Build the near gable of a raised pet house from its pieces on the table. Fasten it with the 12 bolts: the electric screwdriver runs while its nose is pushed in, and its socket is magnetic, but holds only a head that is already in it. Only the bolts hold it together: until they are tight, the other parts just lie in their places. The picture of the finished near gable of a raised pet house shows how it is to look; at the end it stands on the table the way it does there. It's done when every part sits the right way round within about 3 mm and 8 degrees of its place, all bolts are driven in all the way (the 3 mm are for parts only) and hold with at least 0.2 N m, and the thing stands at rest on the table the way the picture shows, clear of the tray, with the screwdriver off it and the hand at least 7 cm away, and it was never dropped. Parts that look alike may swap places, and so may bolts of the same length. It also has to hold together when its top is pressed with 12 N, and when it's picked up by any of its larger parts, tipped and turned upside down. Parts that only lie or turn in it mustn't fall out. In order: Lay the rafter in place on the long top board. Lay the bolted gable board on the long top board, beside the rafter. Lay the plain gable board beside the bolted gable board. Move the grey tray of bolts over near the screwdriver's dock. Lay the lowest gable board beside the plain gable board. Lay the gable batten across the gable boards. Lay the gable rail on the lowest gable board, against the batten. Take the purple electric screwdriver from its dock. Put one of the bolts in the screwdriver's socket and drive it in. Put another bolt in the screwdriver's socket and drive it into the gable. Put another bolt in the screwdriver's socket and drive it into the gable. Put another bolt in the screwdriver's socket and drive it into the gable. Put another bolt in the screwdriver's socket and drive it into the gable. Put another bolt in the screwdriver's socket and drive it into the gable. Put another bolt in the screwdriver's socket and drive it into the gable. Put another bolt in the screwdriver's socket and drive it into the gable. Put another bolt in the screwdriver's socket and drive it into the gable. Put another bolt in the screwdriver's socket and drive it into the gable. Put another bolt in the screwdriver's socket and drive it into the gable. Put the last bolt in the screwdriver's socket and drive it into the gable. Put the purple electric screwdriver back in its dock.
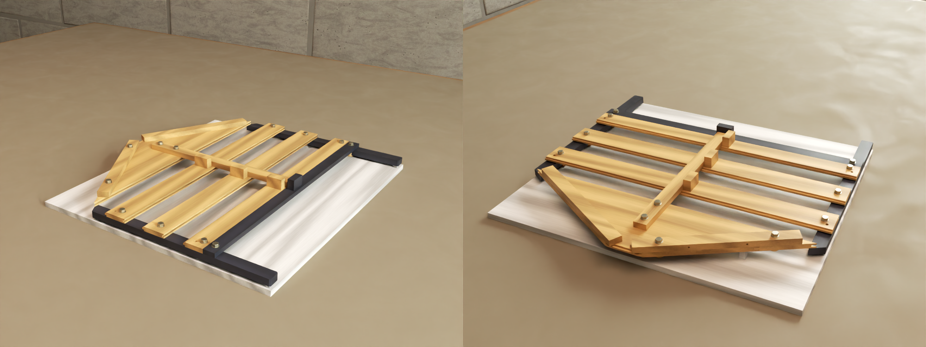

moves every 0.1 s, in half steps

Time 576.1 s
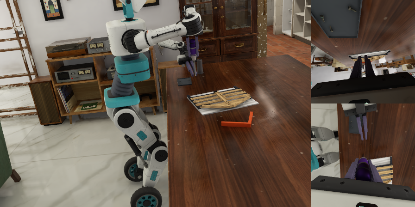C522 R542609690500600500599500486036e536552618 L543645716518561423597500522012e473593816

R486514403499540502500 L496514540571508514500
R485514401499542502500 L494512542564522511500
R487516399499542502500e453508405 L493512541552540506500
R488516400499542502500 L490510538543560501500
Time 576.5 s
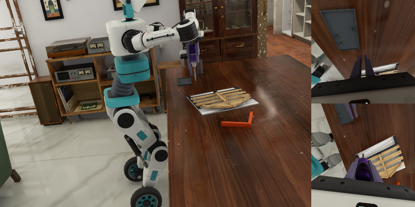C522 R539613667500600500590500456036e528555596 L542648725500589455600499500012e487578811

R490514399499542502500 L487508536533576498500e551474454
R490514399499542502500 L485506537525586495500
R487516399500542500500 L487506538519592492500
R487514399498542499500 L488508537516594490500
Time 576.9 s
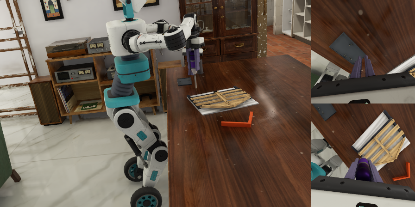C522 R537617645500600501571501429036e512559577 L539650733483596478579500438012e497574802

R487512399497542500500 L491508536514594486500
R488514407499538502500 L494508536511592483500
R491518423499532502500 L496508533510592482500e501484498
R494524447497524500500 L498508532505592481500
